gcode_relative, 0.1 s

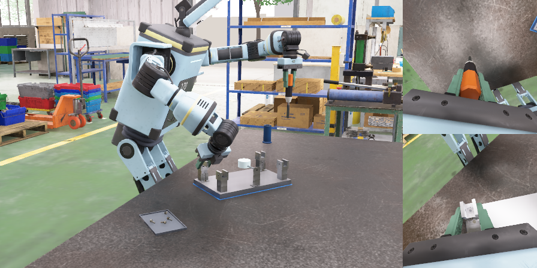R 313 -453 80, -50 49 -71, 70 71 0, 31. L 561 119 316, 1 -1 -100, -69 -73 0, 30. Base. Camera 733 -1974 558, -26 94 -22, 96 27 0

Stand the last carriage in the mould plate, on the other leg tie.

T1 G91 G1 X0.0 Y0.0 Z-0.4 A0.1 B0.1 C0.1 S44.6
T2 G91 G1 X0.0 Y0.0 Z0.0 A0.0 B0.0 C0.0 S0.0
